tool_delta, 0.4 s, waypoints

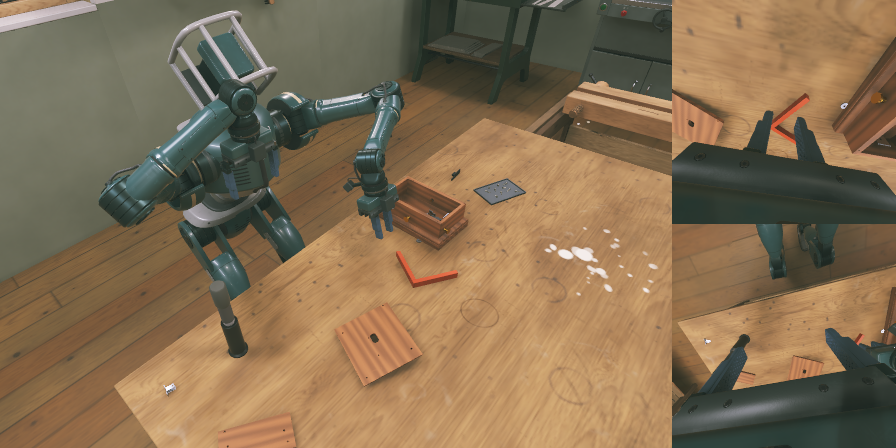R -216 567 833, 0 100 0, 69 0 72, 110. L 98 784 892, 18 97 -19, 72 0 70, 31. Base. Camera 905, -3 65 76, 100 5 0

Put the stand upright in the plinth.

R487436517500500525469 L500500500 B500500500
